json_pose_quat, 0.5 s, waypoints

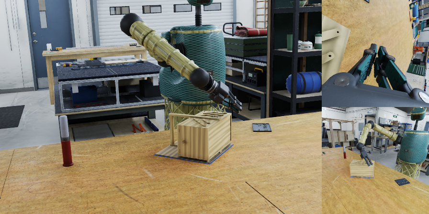R 816 -110 207, 3 77 -64, 59 50 64, 6. Base. Camera 2424 -895 626, -94 25 -22, 26 96 -5
{"arm": {"position": [0.816, -0.110, 0.207], "rotation": [0.116, -0.286, -0.858, -0.409], "gripper": 0.006}, "base": [0.000, 0.000, 0.000]}

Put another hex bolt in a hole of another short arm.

{"arm": {"position": [0.804, -0.179, 0.231], "rotation": [0.272, -0.453, -0.710, -0.466], "gripper": 0.000}}
